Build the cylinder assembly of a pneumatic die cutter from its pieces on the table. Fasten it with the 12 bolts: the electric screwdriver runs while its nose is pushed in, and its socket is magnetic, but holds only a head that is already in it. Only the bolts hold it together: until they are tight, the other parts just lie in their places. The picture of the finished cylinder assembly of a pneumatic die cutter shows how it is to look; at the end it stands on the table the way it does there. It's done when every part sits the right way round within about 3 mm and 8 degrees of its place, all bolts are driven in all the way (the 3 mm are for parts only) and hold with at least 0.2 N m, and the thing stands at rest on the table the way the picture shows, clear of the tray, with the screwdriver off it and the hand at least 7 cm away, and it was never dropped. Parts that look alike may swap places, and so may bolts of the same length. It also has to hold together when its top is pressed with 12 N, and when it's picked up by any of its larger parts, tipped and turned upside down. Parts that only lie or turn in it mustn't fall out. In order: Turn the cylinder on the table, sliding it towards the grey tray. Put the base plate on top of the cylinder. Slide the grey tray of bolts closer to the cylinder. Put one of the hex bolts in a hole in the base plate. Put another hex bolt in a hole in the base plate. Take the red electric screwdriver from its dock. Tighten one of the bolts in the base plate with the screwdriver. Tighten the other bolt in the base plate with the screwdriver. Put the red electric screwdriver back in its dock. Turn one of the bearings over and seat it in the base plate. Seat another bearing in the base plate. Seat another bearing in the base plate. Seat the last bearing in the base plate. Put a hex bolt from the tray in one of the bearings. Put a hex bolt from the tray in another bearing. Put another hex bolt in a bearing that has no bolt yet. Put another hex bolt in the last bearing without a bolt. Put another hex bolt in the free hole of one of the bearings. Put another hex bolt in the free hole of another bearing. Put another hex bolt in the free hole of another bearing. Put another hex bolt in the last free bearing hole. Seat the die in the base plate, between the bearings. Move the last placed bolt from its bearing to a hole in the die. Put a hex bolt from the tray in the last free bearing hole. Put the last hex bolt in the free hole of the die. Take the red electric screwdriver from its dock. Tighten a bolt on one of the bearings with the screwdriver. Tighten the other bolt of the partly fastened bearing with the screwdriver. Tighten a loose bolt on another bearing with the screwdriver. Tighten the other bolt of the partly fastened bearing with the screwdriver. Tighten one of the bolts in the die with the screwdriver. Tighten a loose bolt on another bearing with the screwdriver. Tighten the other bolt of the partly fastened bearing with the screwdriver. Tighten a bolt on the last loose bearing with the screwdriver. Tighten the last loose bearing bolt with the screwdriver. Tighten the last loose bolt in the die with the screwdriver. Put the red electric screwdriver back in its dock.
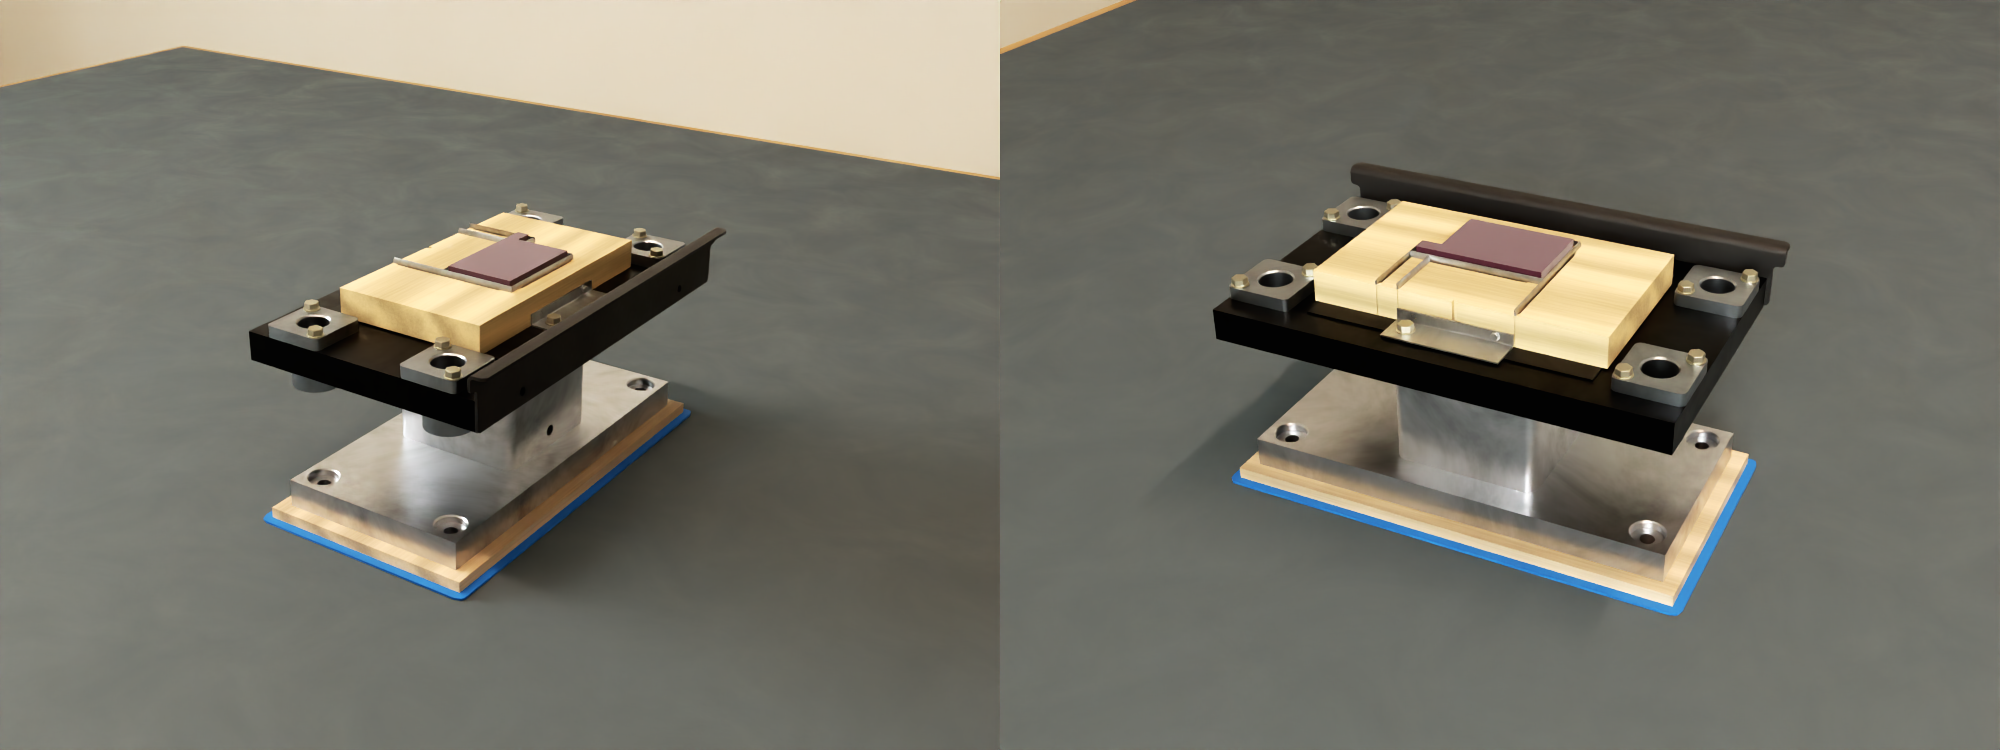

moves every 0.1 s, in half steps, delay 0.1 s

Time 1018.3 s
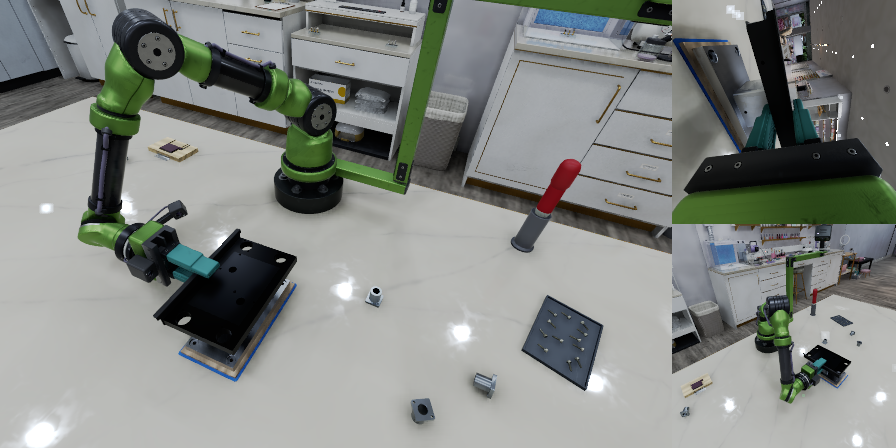C542 R460604329593505463505400498027e439534373

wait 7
R502502500502500502515
hold
hold
hold
hold
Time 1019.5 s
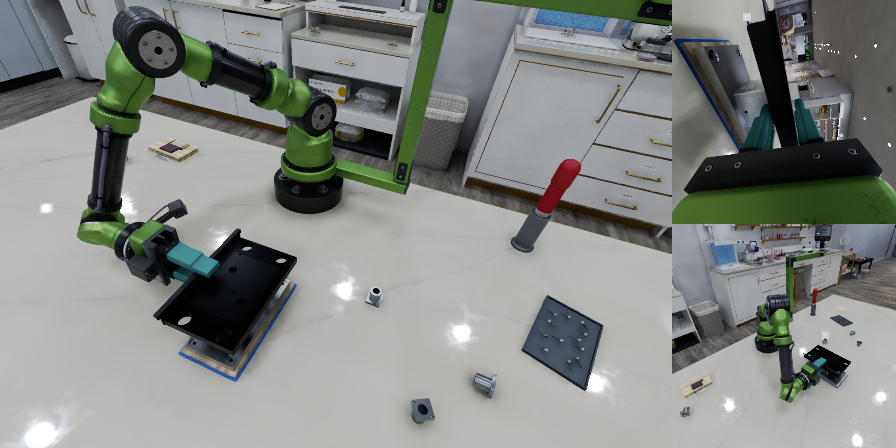C542 R461604329593507463506400497031e439533373

R500500500
hold
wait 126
R491498503
R470496511
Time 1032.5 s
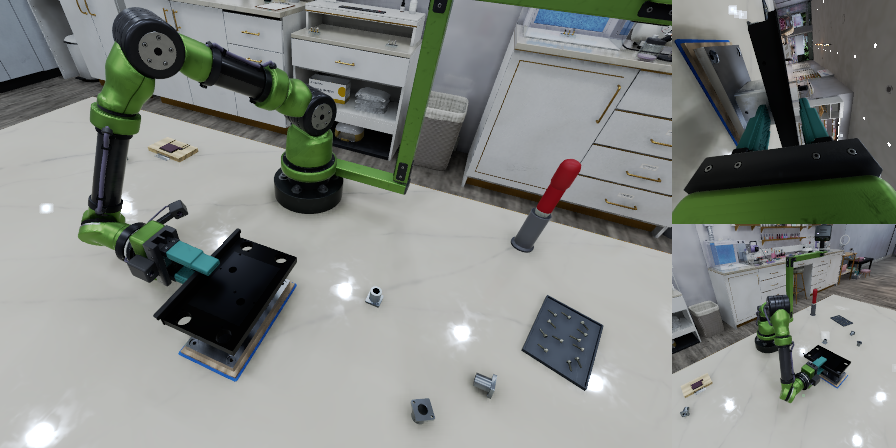C542 R461605330593506463506400497042e439533373

R452484518
R454458519
R467432513
R486412508
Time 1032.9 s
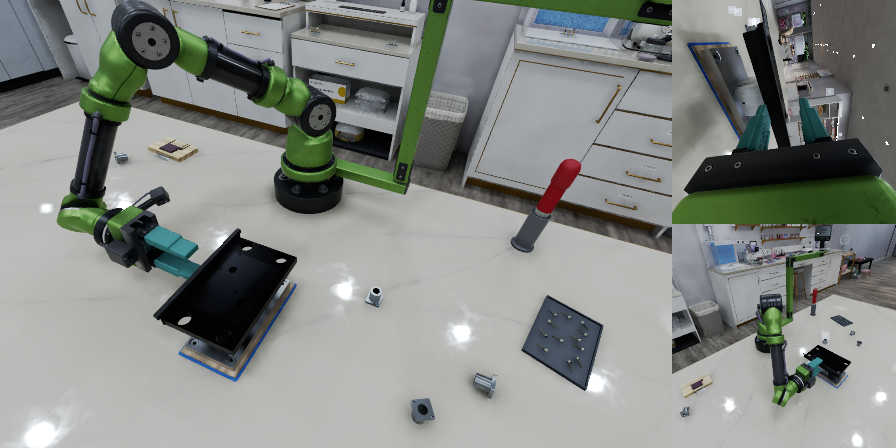C542 R453600333593506463506400497042e436532378

R507414505500494500500
R530442505499480504500
R546472504497470504500
R552494503497464504500e516500480
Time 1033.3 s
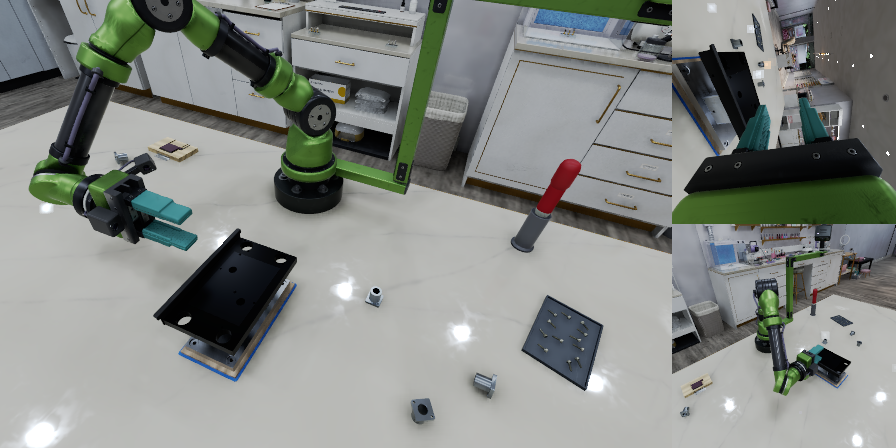C542 R455583334595509472508400498042e441521384

R552506505497464506500
R552512507497464506500
R552512507497464506500
R553510509497464508500
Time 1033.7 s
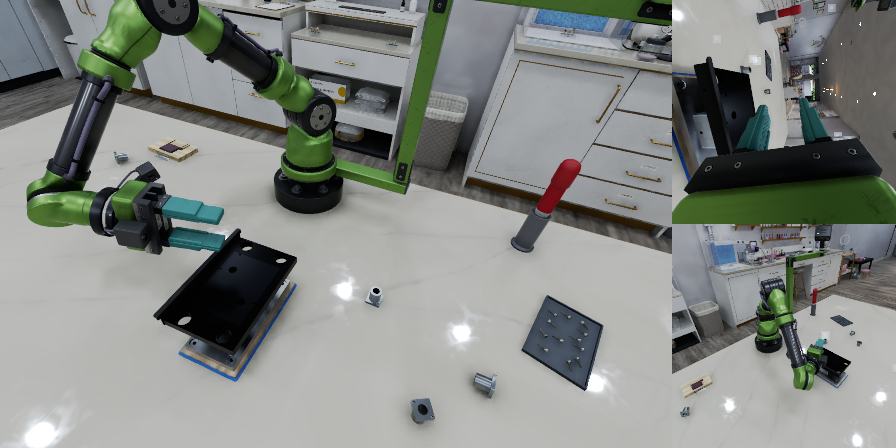C542 R465584335599511495512401502042e444522379

R553508511497464508472
R553510511497464508500
R553512511495464507500
R554514507495464507500
